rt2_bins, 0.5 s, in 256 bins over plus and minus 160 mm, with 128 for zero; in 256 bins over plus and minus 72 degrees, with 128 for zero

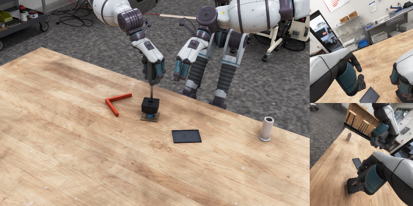R 657 0 949, 0 -1 -100, 26 97 -1, 24, tips 14 34 152, 35 76 154, 9 80 154. L 711 154 1014, 19 -12 -97, -97 -19 -17, 2, tips 24 -42 133, 27 -74 136, 9 -54 93. Base. Camera 1772 676 1699, -71 -42 -56, -52 85 3

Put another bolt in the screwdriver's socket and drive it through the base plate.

0 128 128 140 128 128 128 236 128 128 128 128 128 128 128 128 128 128 128 128 128 128 128 251 128 128 128 128 128 128 128 128 128 128 128 128
